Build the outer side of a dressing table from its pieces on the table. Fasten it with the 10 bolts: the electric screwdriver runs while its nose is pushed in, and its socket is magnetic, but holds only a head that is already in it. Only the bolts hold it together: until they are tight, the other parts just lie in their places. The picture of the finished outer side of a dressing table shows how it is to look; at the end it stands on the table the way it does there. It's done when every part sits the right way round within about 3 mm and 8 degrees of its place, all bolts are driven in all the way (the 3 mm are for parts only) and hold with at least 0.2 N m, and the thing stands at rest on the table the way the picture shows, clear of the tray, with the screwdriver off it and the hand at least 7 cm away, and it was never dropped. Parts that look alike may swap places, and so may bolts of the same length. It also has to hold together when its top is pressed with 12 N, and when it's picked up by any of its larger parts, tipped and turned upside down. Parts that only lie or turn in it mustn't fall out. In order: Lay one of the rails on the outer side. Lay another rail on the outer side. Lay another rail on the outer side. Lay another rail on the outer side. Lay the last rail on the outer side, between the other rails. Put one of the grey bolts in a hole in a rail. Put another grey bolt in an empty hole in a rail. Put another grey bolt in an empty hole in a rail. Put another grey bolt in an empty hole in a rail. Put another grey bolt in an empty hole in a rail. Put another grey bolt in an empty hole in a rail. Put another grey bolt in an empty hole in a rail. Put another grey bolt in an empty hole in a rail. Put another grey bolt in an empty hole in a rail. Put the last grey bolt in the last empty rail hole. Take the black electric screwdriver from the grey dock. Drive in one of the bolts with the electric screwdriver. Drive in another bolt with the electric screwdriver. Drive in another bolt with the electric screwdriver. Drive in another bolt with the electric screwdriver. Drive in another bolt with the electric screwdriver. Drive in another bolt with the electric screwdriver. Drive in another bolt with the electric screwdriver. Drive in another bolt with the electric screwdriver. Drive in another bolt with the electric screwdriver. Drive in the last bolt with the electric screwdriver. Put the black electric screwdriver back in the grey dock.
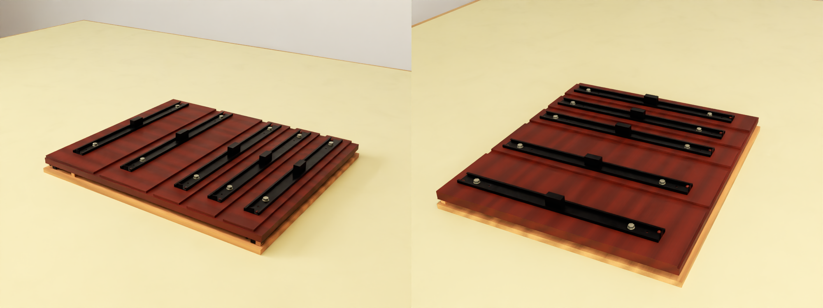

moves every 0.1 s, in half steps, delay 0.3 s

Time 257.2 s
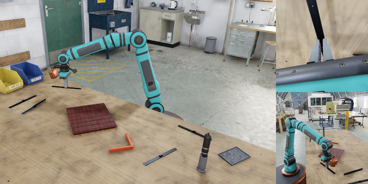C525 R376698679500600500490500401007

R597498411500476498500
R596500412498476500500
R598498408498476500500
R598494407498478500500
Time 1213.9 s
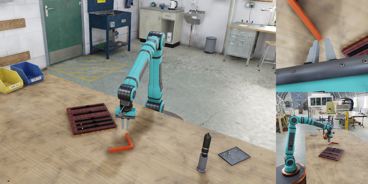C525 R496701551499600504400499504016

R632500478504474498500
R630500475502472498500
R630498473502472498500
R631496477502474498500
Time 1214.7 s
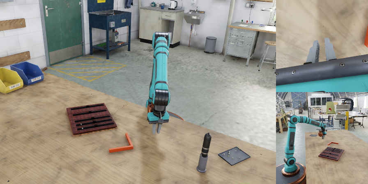C525 R540701543497600508404499473016

R632498479504476500500
R634498482506478501500
R634498482508478502500
R634500484510480503500
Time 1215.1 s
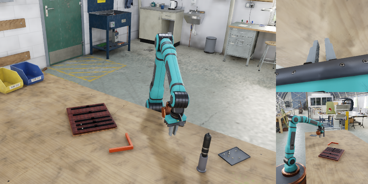C525 R562701540495599510409499459016

R632502484510480503500
R630500485510482506500
R630498485512484508500
R631496487513486509500
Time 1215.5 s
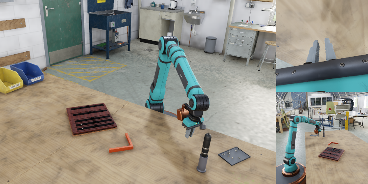C525 R585701537491599514415500447016

R633496489513486510500
R630496489513486510500
R625496485512486510500
R622498480514488512500
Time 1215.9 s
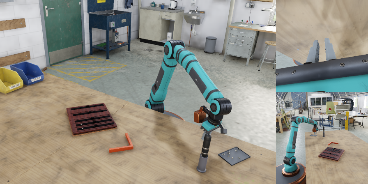C525 R607701533485597519421500439016

R622502477515488510500
R614510479513488509500
R601518483510488510500
R569528489507492507500
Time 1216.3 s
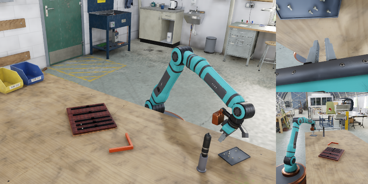C525 R628701531477594525426500433016

R538534493
R513532496
R504522499
R503512500
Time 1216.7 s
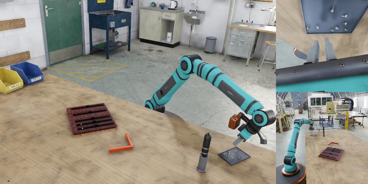C525 R646703527469590530431500428016

R501506501
hold
R500500503
hold
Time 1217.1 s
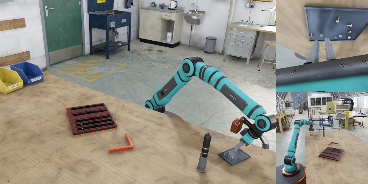C525 R648708526469590530431500428016

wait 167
R499496501500500500503
R499500501500504500500
R497504503500508500497
R497508503500510500500
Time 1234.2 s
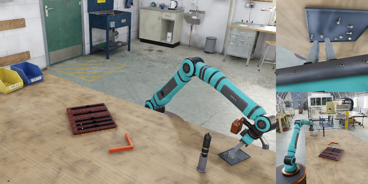C525 R648709526469590530431500428016

R497512503500512500500
R499514504500510500500
R499518504
R500512503
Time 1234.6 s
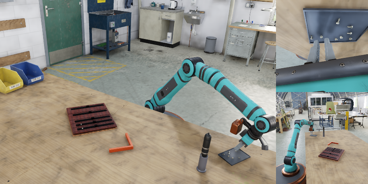C525 R648710526470590531429500430014

R499506501
hold
R499498501499500499497
hold
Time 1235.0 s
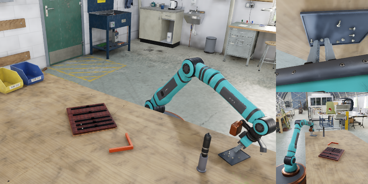C525 R648713526471590533426500433014

hold
R500496503499500501497
hold
R500496503500500500497
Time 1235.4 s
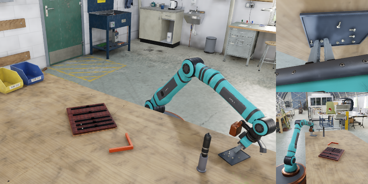C525 R648713526472590532426500433011

hold
hold
hold
hold
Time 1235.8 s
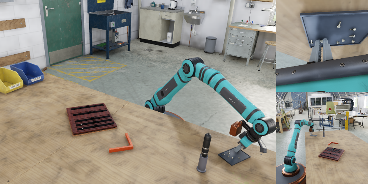C525 R648713526471590532426500433007

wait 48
R500492500499496499500
R501484499496486496500
R506478497491470492500
R511480494485448486500
R517486489482432478500
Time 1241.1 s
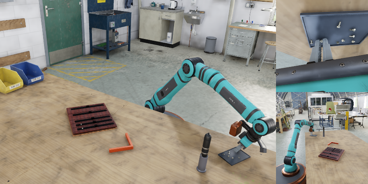C525 R648713526471590532426500432006

R520492486483420473500
R519494485486418471500
R521496487489416470500
R522496490491416469500
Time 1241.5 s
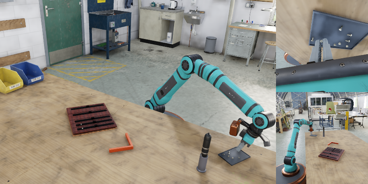C525 R650711525473595517450501414006

R523496495497414466500
R522494498499418468500
R520494499503426470500
R516496501504440476500
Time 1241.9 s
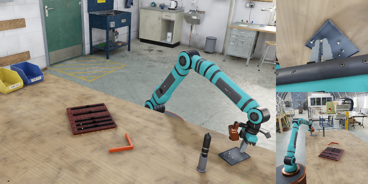C525 R653711522485599503491501400006

R512498501505454483500
R507498503504468489500
R505496502503480493500
R503498504502488496500
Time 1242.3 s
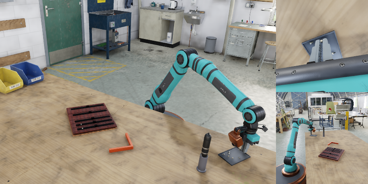C525 R657711522503600502538501408006

R501500503
hold
R499500502
hold
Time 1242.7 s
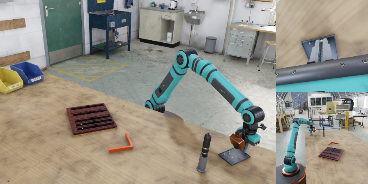C525 R658711522507600505549501413006

hold
hold
hold
hold
hold
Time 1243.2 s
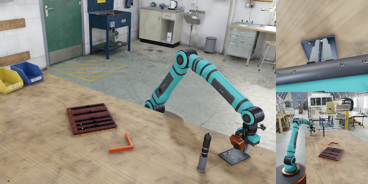C525 R658711522507600505550501413006

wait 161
R501498503497500501500
R500500504496500502500
R500504504495502504500
R500506504
R499506502
R500504500
hold
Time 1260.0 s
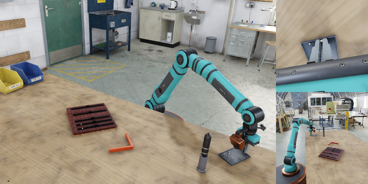C525 R658712522506600503550500413006

hold
hold
R499498502498500499505
hold
hold
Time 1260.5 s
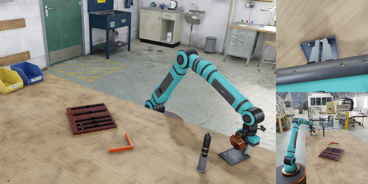C525 R658713522505600503549500413006

R499496502497500505500
R499496502493500512500
R501498503488500521500
R500498504483500530500
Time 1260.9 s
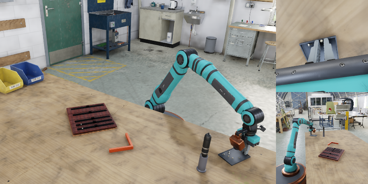C525 R658714522506600502549499413011

R500496504480500535500
R501496503478500538500
R502496501478502538500
R502496501478502538504
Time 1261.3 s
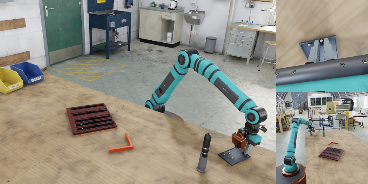C525 R658713522493600495549499413011

R501494503478502538500
R501494503477500537500
R501492503477500537497
R501492503477500537500
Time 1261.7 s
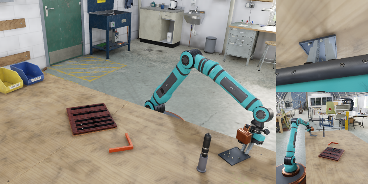C525 R658713521470594483549499413016

R503492504479502537500
R503492504482502531500
R503492504486502524500
R500492504490500517500
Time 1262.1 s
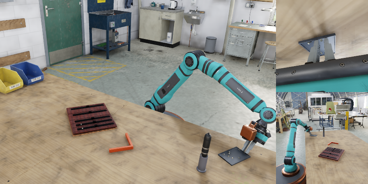C525 R658712521451582471549499413012

R498494503493500512500
R501496503
R501496503497500505500
hold
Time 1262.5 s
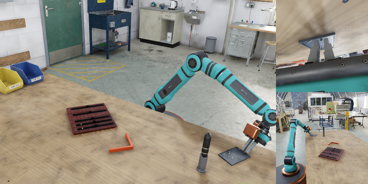C525 R658711522440572465549499413012

hold
hold
hold
hold
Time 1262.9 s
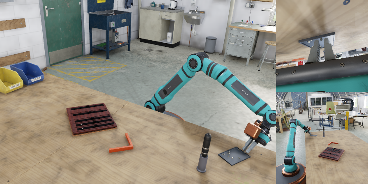C525 R658711522438569464549499413012

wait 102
R499498502
R497500501500498500503
hold
R496500500
R497500501498498499497
hold
R498498503
